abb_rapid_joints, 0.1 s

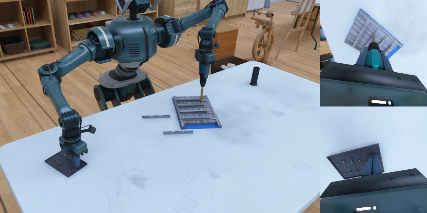R joints 65 71 -74 66 -94 80 -109, 453 -562 775, 0 0 -100, 97 24 0, 2. L joints 130 40 -122 112 -64 76 -39, 411 168 963, 1 1 -100, 99 -16 1, 34. Torso joints 310. Base. Camera 1356 -873 1575, -67 54 -50, 62 79 3
T_ROB_R: MoveAbsJ [65.0,70.6,-74.4,66.0,-94.2,79.5,-109.5], vmax, fine, tool0;
T_ROB_R: g_MoveTo 1.8;
T_ROB_L: MoveAbsJ [129.6,39.5,-122.2,112.1,-63.9,75.7,-38.5], vmax, fine, tool0;
T_ROB_L: g_MoveTo 33.6;
Set_torso [310.2];
Set_base [0.0,0.0,0.0];

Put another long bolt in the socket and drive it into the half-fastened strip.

T_ROB_R: MoveAbsJ [64.9,70.5,-74.5,65.9,-94.1,79.3,-109.6], vmax, fine, tool0;
T_ROB_R: g_MoveTo 0.0;
T_ROB_L: MoveAbsJ [129.2,39.6,-122.3,112.3,-64.2,75.4,-38.4], vmax, fine, tool0;
T_ROB_L: g_MoveTo 0.3;
Set_base [-0.1,0.1,0.0];
